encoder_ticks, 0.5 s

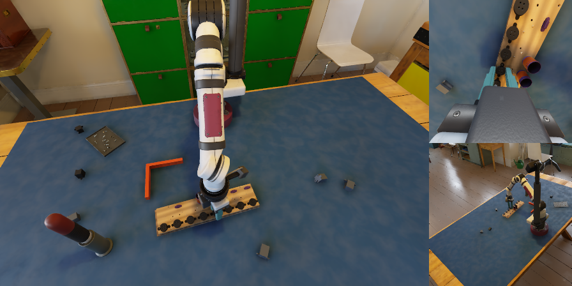R joints 9 47 95 -11 44 54, 432 -67 29, 0 0 -100, -96 -27 0, 22. Camera 654 -95 614, -63 9 -77, 18 98 -3
2149,2581,3126,1918,2554,2661,22

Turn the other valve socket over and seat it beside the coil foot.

2149,2581,3126,1917,2554,2661,32
